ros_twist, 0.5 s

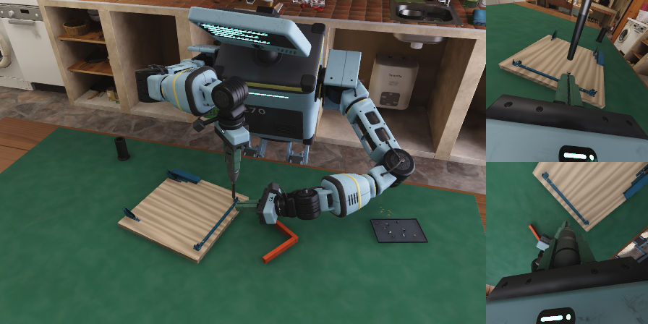R 516 -7 251, 0 -1 -100, -71 -71 0, 35. L 510 11 79, 0 -96 -28, -100 0 1, 2. Base. Camera 1317 261 889, -76 -23 -60, -27 96 -1

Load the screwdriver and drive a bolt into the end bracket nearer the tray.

right_twist: {linear: {x: -0.008, y: 0.008, z: -0.028}, angular: {x: 0.00, y: 0.00, z: 0.00}}
right_gripper: {position: 0.025}
left_twist: {linear: {x: 0.000, y: 0.000, z: 0.000}, angular: {x: 0.00, y: 0.00, z: 0.00}}
left_gripper: {position: 0.000}
cmd_vel: {linear: {x: 0.000, y: 0.000}, angular: {z: 0.000}}
